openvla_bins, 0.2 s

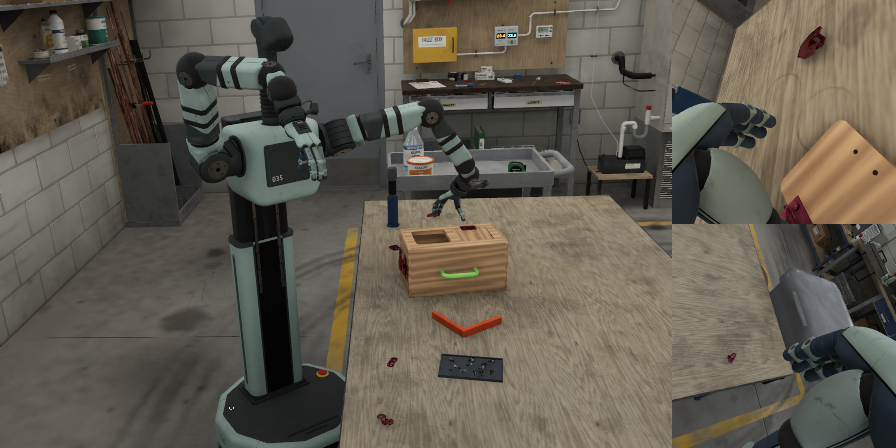R -56 -123 1560, 5 94 35, 53 27 -81, 81, tips 13 -10 103, 18 89 104, 3 89 105, -11 90 102. L 411 -28 2412, 6 94 33, 60 23 -77, 81, tips 12 21 97, 18 -99 98, 4 -101 99, -11 -100 96. Base. Camera 892, -5 -94 -34

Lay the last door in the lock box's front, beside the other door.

128 128 128 128 128 128 255 128 128 128 128 128 128 128 128 128 128 128 128 128 137 130 128 128 128 255 128 127 128 128 129 128 128 129 129 128 128 128 128 128 128
